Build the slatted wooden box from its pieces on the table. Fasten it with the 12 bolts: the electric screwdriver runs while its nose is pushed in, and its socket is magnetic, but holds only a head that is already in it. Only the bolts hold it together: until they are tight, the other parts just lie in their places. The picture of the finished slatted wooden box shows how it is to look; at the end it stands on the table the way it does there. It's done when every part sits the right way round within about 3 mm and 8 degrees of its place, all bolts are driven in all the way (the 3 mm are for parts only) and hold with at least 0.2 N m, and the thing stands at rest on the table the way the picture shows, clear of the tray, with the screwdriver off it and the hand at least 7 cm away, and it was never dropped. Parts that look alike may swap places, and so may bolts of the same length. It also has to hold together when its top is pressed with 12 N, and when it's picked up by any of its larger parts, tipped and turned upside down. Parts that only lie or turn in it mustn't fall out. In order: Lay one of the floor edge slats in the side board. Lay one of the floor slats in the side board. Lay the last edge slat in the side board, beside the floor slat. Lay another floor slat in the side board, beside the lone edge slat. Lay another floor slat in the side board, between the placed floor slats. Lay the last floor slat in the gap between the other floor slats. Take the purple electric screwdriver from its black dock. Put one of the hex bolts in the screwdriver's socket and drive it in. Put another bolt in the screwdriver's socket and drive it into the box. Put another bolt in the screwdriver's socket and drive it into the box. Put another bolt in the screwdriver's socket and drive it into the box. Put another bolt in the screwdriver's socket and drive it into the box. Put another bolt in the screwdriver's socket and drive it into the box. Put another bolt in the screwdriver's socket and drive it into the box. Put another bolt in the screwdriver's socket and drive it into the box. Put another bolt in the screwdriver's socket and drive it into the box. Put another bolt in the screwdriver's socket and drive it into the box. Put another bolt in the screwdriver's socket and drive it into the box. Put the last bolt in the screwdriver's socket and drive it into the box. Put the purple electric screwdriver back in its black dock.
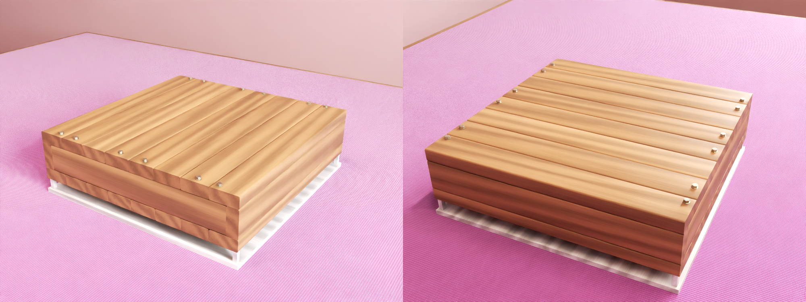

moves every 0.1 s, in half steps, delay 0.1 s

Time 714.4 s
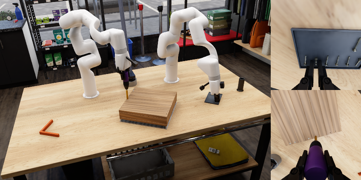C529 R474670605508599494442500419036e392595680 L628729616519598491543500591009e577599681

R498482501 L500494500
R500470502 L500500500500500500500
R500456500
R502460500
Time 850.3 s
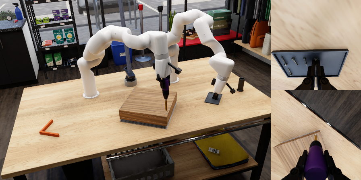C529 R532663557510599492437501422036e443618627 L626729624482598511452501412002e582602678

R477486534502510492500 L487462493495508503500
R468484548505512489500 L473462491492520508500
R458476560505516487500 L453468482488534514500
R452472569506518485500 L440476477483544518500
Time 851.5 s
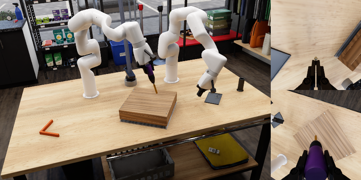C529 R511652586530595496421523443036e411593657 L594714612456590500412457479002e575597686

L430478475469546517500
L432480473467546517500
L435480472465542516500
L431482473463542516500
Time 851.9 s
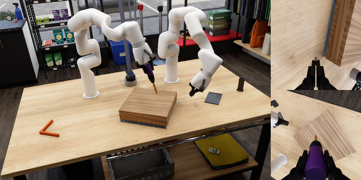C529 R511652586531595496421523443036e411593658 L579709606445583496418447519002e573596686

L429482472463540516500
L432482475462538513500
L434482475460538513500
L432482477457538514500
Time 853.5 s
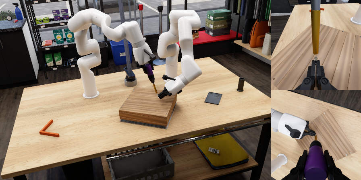C529 R511652586530595496421523443036e411593658 L527699589417553486483500599002e571599679

hold
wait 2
R500498502 L502500500500502500500
hold
hold
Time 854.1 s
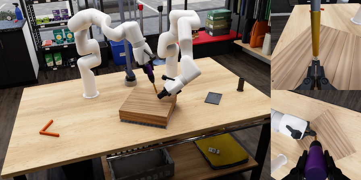C529 R511652586530595496421523443036e411593658 L527700589417553486483500599002e571599678

hold
hold
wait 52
L498494500
L498490501
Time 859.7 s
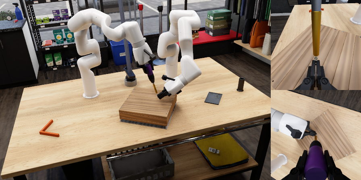C529 R511652586531595496421523443036e411593658 L527700589417553486484500599002e571599678

L498488501
L500490502
L500492500
L500494500
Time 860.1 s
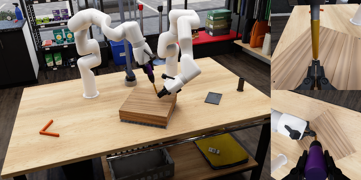C529 R511652586531595496421523443036e411593658 L527697589417553486484500599002e570598680

hold
L500498500
L500498500
hold
L499496498
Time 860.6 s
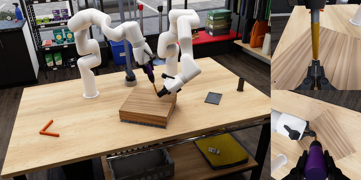C529 R511652586531595496421523443036e411593658 L527697589417553486484500599002e570598680

L498496500
L498496500
L498496500
hold
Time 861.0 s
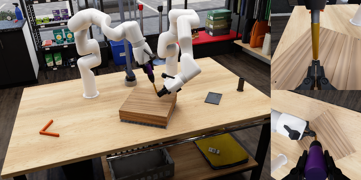C529 R511652586531595496421523443036e411593658 L527696589417554486483500599002e570598681

hold
hold
hold
hold
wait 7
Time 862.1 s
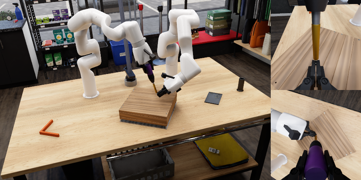C529 R511652586531595496421523443036e411593658 L526696589417554486484500599002e570598680

hold
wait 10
R500498500500502498500
R500498500502506499500
R500498500502510500500 L500500500
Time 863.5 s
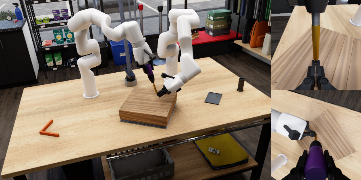C529 R511652586531595496421523443036e411593658 L526696589417554486484500599002e570598681

R500498500504514501500 L500502500
R500498500504516501500
R500496500502506499500
R500496500498488500500
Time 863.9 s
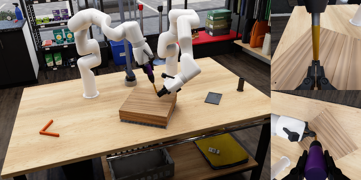C529 R511652586530595496416524452036e411593658 L526696589417553486484500599002e570598680

R498496500494478499500
R498496500494476499500
R499496498494478499500
R499496498494478499500
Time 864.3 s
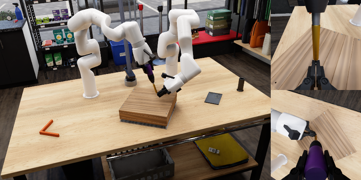C529 R511652586531595496422523442036e411593658 L526696589417553486484500599002e570598680

hold
R498494500500500500500
R500494500
hold
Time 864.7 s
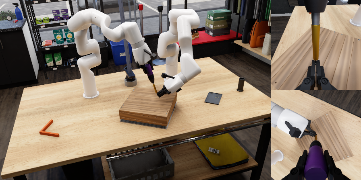C529 R511652586532595497428522435036e411593658 L526696589417553486484500599002e570598680

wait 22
L500500500
hold
hold
L500500500
hold
hold
hold
hold
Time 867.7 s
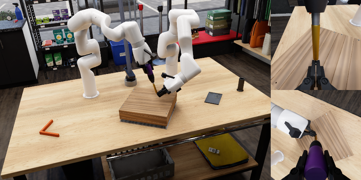C529 R511652586531595497427522435036e411593658 L526696589417553486484500599002e570598681

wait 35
L500502500500500500514
L500502500500500500505
hold
hold
hold
hold
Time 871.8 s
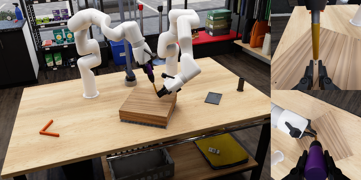C529 R511651586531595497427522435036e411593658 L526696589417553486484500599011e570598680

L506498499
L518494502
L534490504
L545488509
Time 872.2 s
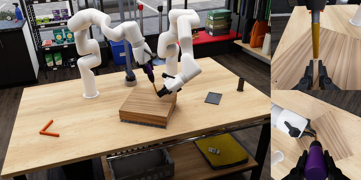C529 R511652586531595497427522435036e411593658 L528696589417553486484500599011e570598681

L552490513504496499500
L560494515515490498500
R498492501 L559502519526484494500
R490482506500496502500 L563510522537476493500
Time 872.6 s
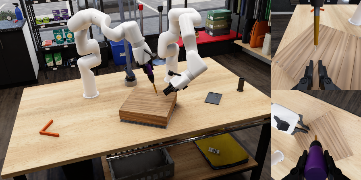C529 R511652586531595497427522435036e411593658 L538694591418555486480496598011e571597684

R481464510497492503500 L559512527541472492500
R468448513494488507500 L563516530546470491500
R471444507493482511500 L563514528544470490500
R491454494492470517500 L562514525542468490500
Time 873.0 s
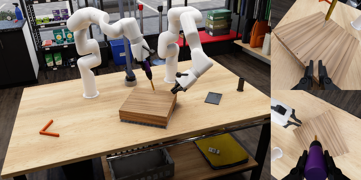C529 R507646588529596496430518431036e409593660 L551696597424563487461471587011e570596687

R521476474493466521500 L564514526542466490503
R553500453494472517500 L562510526540466489500
R571518439495478511500 L564512526540466489500
R576534434498482510500 L562514524540464487500
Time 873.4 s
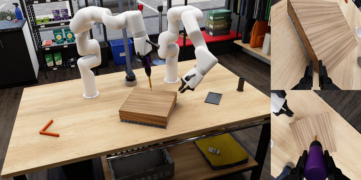C529 R510639583518598496444506417036e417595651 L564699602431572490440452563011e570595689

R575544440498486508500 L562518524538464487496
R571552445497488505500 L561516521534464488500
R568552451497490503500 L565518522536460488500
R560550455497492503500 L565518522534458486506
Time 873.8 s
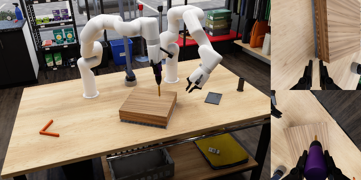C529 R525648571512599496454502411036e434607635 L578702607440580493422445530014e571595690

R544540465498494501500 L564516524532460485500
R525530481 L566514526532458485500
R510522492 L564516526531458485500
R503508497498500500500 L560516525529458484500
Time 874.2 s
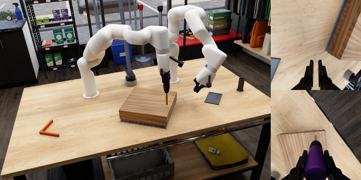C529 R534659564510599496458500409036e445619627 L591705612450587497414450491010e573595690

R500502500 L562516526529456484500
L566514525527454484500
R500498500 L564514524525456483500
L563516528523454481500
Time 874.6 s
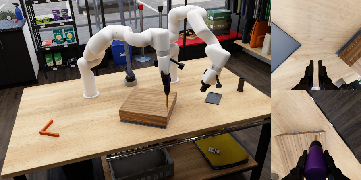C529 R535660563510599495458500409036e444619628 L604709617460592501418465456010e574596689

L557516528521454481500
L559516529521454482500
L561516527521454482500
L563518528519454482500
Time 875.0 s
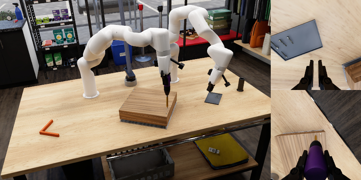C529 R535660563510599495458500409036e445619628 L615711622470595504432481430010e576596689

L552524521514462483500
L539536518511474488500
L522542512506486493500
L509536506503494497500
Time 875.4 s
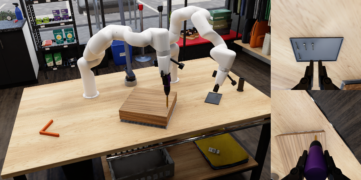C529 R535660563510599495458500409036e444619628 L627716628479598508455498411010e579598686

L500524500500498498500
L499512498
hold
hold
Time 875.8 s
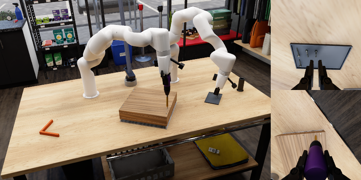C529 R535660563510599495458500409036e445619628 L629723629481598509459500409010e581599684

hold
hold
hold
hold
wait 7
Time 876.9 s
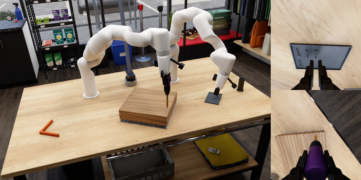C529 R535660563510599495458500409036e445619628 L629723629481598509459500409010e581599684

hold
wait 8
R500500500
R502502500
R502504500
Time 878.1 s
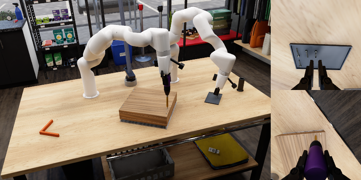C529 R535660563510599495458500409036e445619628 L629723629481598509459500409010e581599684

R500504500
R500504500
hold
R500500498
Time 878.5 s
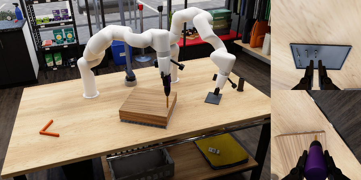C529 R535662563510599495458500409036e444619628 L629723629481598509459500409010e581599684

hold
hold
hold
R500498500
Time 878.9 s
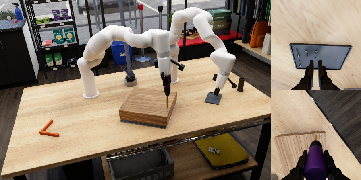C529 R535662563510599495458500409036e445619627 L629723629481598509459500409010e581599684

hold
hold
hold
hold
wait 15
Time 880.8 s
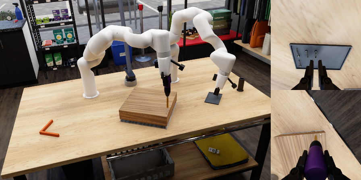C529 R535662563510599495458500409036e445619627 L629723629481598509459500409010e581599684

hold
R500500500
R498500500
R498500500
hold
